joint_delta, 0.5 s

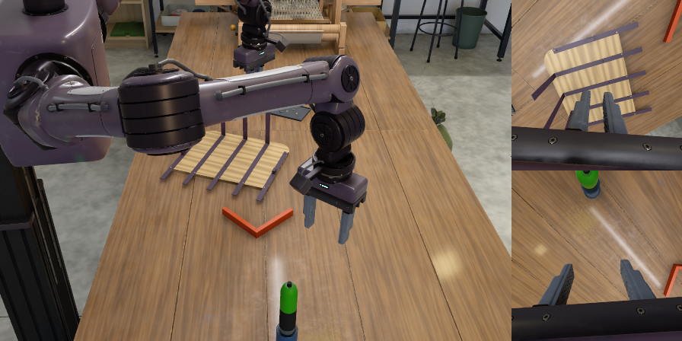R joints 121 49 -124 90 -80 20 83, 521 -319 1031, 0 0 -100, -69 72 1, 60. L joints 123 49 -124 105 -77 18 -89, 479 261 1026, 0 0 -100, -77 -64 0, 16. Torso joints 754. Base. Camera 286 -1015 1655, 13 81 -57, 99 -15 0

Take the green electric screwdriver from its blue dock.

R497494500495501502500501 L498499498495502501495500 B471491413
